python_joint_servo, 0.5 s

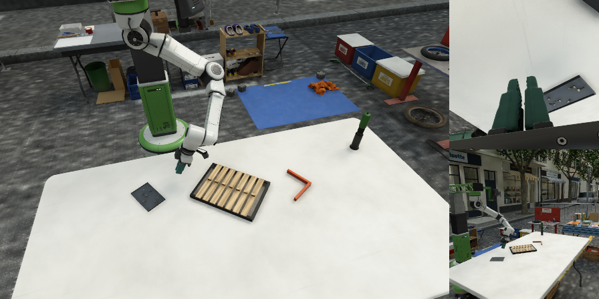R joints -80 60 117 89 -85 -59 81, 684 63 75, -1 -43 -90, 100 -3 0, 10. Torso joints 560. Base. Camera 1609 83 1032, -71 16 -68, 24 97 -3
arm.servo_j([-1.396, 1.051, 2.044, 1.554, -1.485, -1.038, 1.413])
arm.gripper.move(0.010)
torso.move(0.560)
base.move(0.000, 0.000, 0.000)

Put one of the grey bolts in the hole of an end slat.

arm.servo_j([-1.365, 0.839, 2.020, 1.570, -1.394, -0.851, 1.110])
torso.move(0.561)
